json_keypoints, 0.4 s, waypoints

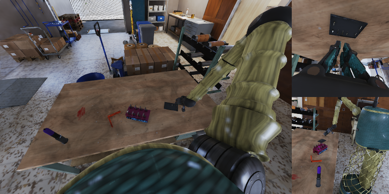R 528 -591 890, 60 -24 -76, 59 77 22, 10. Base. Head -27 47. Camera 121 -37 1614, 61 -31 -73, -45 -89 0
{"arm": {"points": [456.3, -561.9, 981.3, 519.0, -602.6, 886.2, 537.0, -579.1, 892.9]}, "base": [0.0, 0.0, 0.000], "head": [-0.471, 0.819]}

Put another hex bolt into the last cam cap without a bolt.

{"arm": {"points": [466.4, -539.0, 881.9, 511.5, -620.5, 804.8, 534.9, -601.0, 803.8]}, "base": [0.1, 0.0, 0.000]}
